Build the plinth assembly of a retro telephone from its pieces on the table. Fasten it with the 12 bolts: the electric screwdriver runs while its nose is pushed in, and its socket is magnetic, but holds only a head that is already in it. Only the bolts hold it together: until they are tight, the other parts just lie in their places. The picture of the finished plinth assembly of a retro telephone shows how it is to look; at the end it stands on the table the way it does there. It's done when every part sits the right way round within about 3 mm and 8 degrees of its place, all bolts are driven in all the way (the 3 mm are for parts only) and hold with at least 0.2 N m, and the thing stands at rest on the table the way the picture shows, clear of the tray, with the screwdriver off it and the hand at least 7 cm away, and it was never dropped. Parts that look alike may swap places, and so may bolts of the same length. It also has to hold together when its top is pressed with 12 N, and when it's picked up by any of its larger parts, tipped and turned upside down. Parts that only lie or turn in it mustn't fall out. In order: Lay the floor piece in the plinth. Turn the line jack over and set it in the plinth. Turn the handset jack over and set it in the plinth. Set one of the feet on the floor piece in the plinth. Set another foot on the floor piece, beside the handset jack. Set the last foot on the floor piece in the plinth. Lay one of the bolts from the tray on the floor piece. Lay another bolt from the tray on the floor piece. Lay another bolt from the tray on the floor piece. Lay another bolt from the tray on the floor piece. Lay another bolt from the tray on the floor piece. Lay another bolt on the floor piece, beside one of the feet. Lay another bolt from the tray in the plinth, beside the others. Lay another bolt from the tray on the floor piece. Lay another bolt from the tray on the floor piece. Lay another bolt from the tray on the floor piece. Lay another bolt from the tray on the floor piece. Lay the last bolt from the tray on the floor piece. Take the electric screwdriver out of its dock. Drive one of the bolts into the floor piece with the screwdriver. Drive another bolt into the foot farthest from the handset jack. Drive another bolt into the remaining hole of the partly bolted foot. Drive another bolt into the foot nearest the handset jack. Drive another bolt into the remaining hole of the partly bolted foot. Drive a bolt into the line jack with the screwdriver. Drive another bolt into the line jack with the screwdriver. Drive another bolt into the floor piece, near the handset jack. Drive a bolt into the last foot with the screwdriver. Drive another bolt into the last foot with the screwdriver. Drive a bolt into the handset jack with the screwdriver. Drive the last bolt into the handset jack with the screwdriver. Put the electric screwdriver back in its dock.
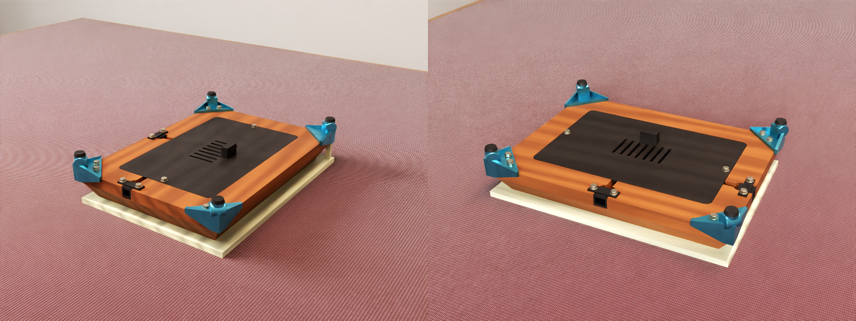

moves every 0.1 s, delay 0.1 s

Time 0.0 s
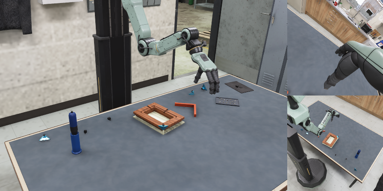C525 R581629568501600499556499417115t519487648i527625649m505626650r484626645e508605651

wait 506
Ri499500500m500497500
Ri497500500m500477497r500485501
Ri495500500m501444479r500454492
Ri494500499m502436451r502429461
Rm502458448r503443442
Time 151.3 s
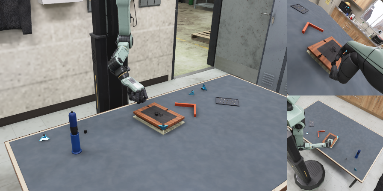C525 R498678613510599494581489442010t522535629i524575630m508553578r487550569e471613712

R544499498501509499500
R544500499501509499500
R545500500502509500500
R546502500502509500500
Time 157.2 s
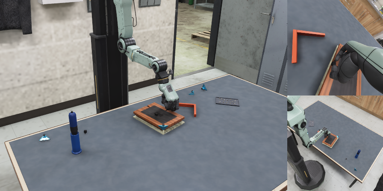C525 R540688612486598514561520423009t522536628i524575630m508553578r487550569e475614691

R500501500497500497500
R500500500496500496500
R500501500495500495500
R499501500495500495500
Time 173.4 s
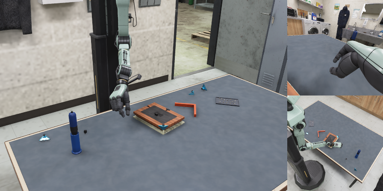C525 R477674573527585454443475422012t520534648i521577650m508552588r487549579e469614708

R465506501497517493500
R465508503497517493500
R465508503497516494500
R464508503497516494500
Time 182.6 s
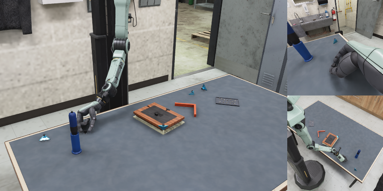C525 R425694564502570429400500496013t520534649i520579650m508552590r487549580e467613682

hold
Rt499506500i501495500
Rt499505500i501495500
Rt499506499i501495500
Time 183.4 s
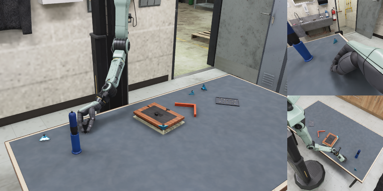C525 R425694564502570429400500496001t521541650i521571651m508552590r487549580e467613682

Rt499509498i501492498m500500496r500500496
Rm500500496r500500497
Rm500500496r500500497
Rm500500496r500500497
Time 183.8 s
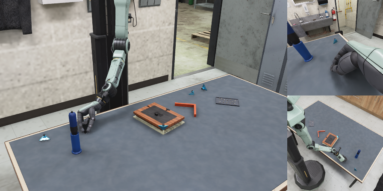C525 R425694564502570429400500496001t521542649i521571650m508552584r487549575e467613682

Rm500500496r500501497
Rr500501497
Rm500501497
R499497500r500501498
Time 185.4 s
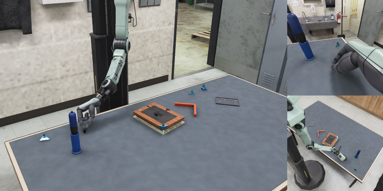C525 R425689564500576435401490488000t520548648i522565649m508554577r487551569e467613684

hold
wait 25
R500499504499501499500t500500499i500501500m500500502r500500502
R499497509497502497500t500492501i499507501m500498505r500499506
R498497512496503495500t499487501i498513501m500499510r500498510
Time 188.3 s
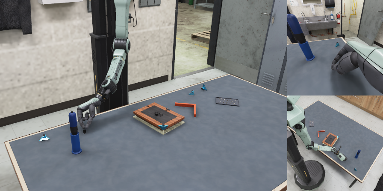C525 R425689565501575434401491489000t520548647i522566649m508553579r487551570e467613685

R498496513495504495500t499487501i498512501r500498508
R498496511496504496500t500492500m500500506
R498498509497503496500m500500503
R498499505
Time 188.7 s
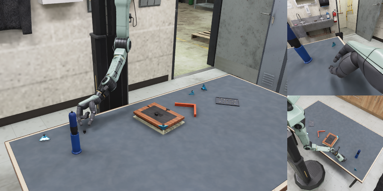C525 R424687570502571430400498495012t519534648i520578650m508552589r487548579e468614691

R499500503499501499500
hold
hold
hold
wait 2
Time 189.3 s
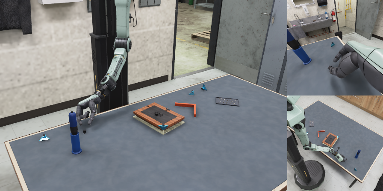C525 R424687571502570429400499496013t520534648i520579650m508552590r487548579e468614693

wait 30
R500501499500499500500
R499504495500497500500
R498506491500495500500
R498507490500493500500
R498508492500493500500
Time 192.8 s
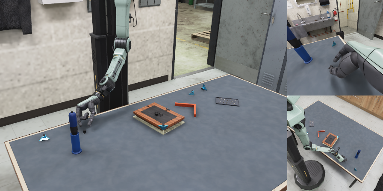C525 R424688569506570429400499492013t520534648i520579650m508552590r487548579e468614691

R499507493500495500500
R500507495
R501506497500499500500
R501506497
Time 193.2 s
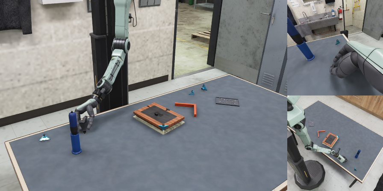C525 R423692566511570429401499484013t520534648i520579650m508552590r487548579e466613687

R501506497
R501506498
R500503499
hold
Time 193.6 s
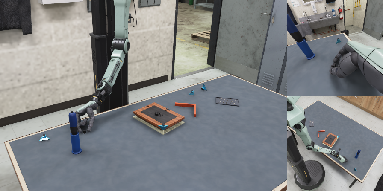C525 R424694564511570429401500484013t521534648i520579650m508552590r487548579e466613684

hold
Rt498500501
hold
Rt497499501
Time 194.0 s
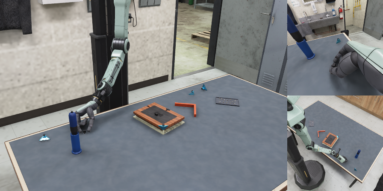C525 R424694565512570429401500484012t521534649i520579650m508552590r487548579e466613684

Rt497499500
hold
hold
Rt496499500
hold
Rt496498500
Rt496498500
hold
Rt495498500
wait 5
Rt495498500
hold
hold
hold
hold
Rt495498500
hold
hold
hold
Rt494498500
hold
hold
hold
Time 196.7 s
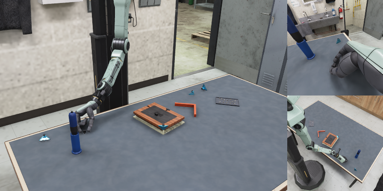C525 R424694564512570429401500484013t519534649i520579650m508552590r487548579e466613684

R499503501t496499500i500499500
Rt499503500i501496500
Rt500505500i501495500
R499503500i500495500
Rt498506500i500495500
Rt498506499i501495500
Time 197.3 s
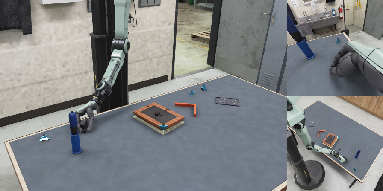C525 R424694565512570429401500483009t522535649i521574650m508552590r487548579e466613684

Rt498507499i501494500
Rt498508499i501495500
Ri500494500
Rt497505499i500497499
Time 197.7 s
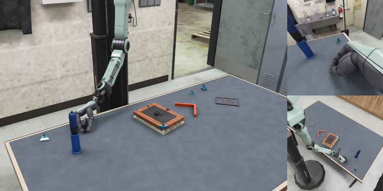C525 R424694565512570429401500483004t522537650i522568651m508552590r487548579e465613684

Rt498507497i501494497m500500497r500501497
Rm500499496r500500496
Rt497510497i501493498m500500496
Rt497510498m500500496r500500497
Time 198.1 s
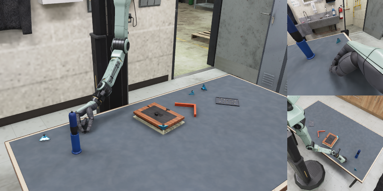C525 R424694564512570429401500483003t522537649i522566650m508552587r487549577e465613684

Rm500500496r500500497
Rm500500496r500501497
Rm500501497
Rr500501498
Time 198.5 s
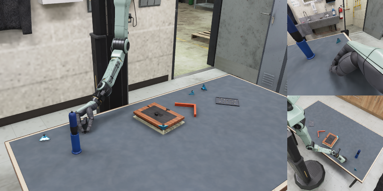C525 R424694564512570429401500484003t522537649i522566650m508552582r487549573e465613684

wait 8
Rt497510498
hold
hold
hold
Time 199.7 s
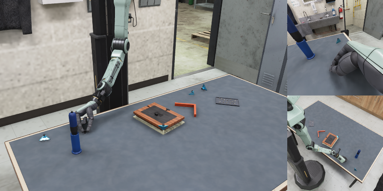C525 R424694564512570429401500483003t522537650i522566650m508553580r487550571e465613684

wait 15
R499501500
R499498500
R499495500501500501500t497509498i501494499r500500501
R500491500501499502500m500500501
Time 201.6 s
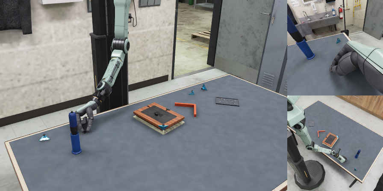C525 R423694564512570429401500484003t521538650i522567651m508553580r487550571e466613684

R501489500502497504500t501507498i501493498
R502490499505495507500t501506498i501494498
R502492498508493510500r500500501
R500500500500500500500t500502500
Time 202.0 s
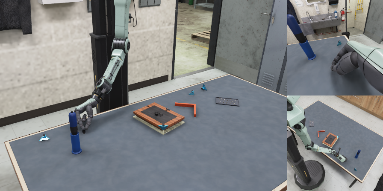C525 R424690564510574433402495479000t520545648i523561649m508553581r487550572e466613686

Rm500500501
hold
hold
R500500500
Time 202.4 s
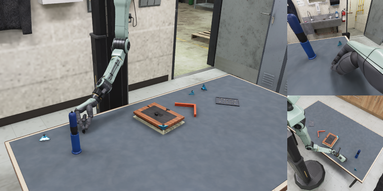C525 R424690564510574433402495479000t519545648i523561649m508553582r487550573e466613686

hold
hold
hold
hold
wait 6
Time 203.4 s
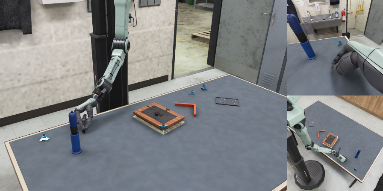C525 R424690564510574433402495479000t519545648i523561649m508553582r487550573e466613686

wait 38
R500499500
R500494500
R500488500
R500484500
R500482499
